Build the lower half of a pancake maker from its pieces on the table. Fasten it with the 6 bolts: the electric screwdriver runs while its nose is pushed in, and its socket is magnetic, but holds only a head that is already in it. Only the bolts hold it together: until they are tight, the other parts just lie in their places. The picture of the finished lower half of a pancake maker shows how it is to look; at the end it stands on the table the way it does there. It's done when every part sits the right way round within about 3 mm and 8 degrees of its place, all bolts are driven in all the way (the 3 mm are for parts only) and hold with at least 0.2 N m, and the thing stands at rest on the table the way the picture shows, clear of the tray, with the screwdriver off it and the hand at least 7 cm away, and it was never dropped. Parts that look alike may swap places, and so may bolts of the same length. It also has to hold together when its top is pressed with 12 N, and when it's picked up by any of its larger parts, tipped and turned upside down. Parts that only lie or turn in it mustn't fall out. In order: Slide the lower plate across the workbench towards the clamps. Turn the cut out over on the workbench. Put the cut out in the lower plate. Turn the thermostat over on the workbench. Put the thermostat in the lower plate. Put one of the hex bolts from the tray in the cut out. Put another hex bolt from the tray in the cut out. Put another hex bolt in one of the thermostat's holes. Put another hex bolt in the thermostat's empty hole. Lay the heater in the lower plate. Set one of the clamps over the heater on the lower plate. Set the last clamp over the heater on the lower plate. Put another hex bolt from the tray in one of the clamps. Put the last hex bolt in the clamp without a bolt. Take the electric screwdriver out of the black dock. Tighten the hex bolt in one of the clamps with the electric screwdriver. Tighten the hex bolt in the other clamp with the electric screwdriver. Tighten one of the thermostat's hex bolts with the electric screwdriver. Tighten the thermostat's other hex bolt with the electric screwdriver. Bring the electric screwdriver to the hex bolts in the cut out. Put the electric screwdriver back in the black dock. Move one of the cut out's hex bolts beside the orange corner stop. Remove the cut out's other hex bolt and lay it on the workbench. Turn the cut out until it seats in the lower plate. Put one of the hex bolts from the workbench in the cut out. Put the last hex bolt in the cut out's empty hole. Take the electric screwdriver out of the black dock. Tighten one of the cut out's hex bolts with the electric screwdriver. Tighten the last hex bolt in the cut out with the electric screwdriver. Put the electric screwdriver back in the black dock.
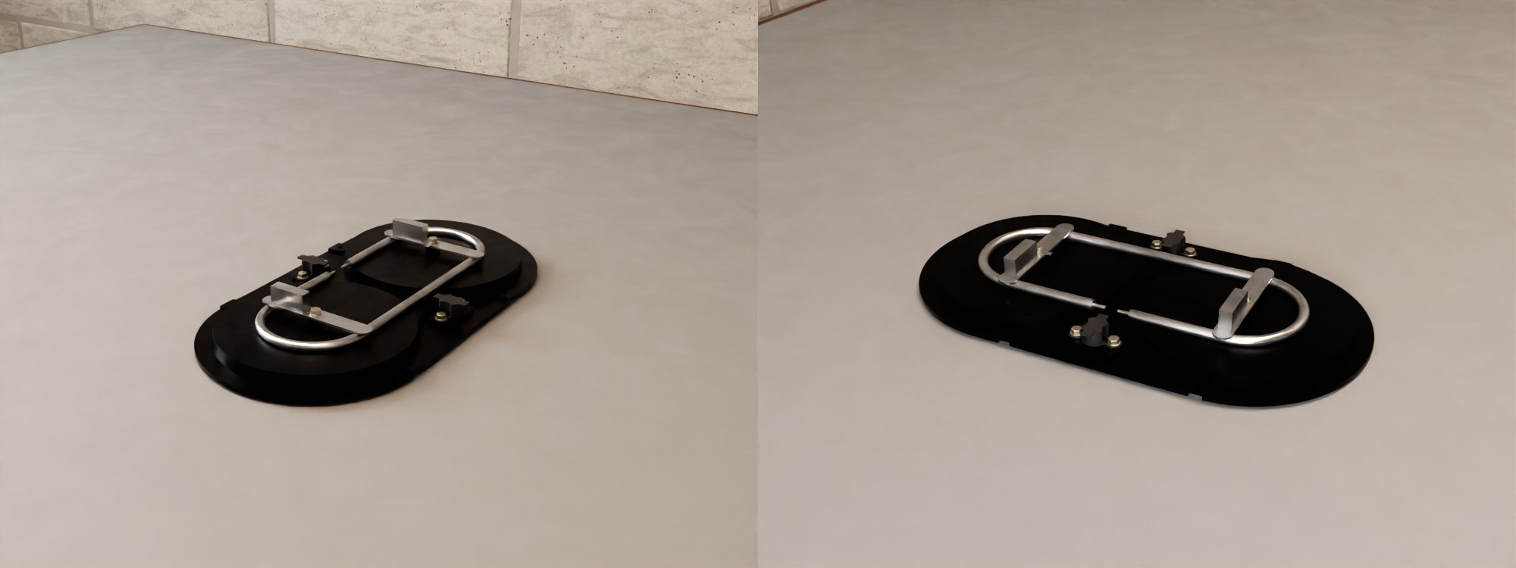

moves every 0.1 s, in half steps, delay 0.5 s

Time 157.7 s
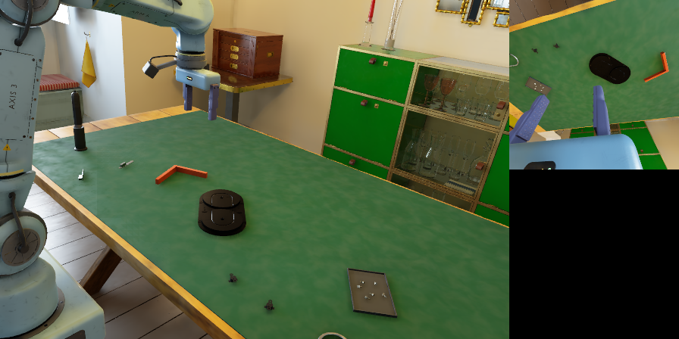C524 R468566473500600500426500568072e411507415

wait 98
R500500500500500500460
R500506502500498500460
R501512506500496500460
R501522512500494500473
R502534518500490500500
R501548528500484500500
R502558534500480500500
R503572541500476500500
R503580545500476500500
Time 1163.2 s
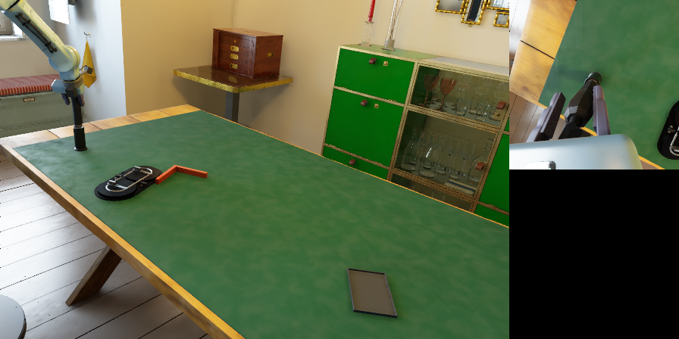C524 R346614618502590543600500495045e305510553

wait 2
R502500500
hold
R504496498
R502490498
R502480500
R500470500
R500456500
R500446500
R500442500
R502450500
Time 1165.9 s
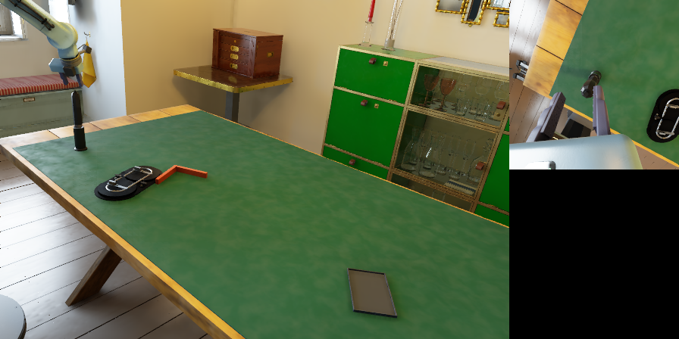C524 R346595618502590543600500495045e298505546

done
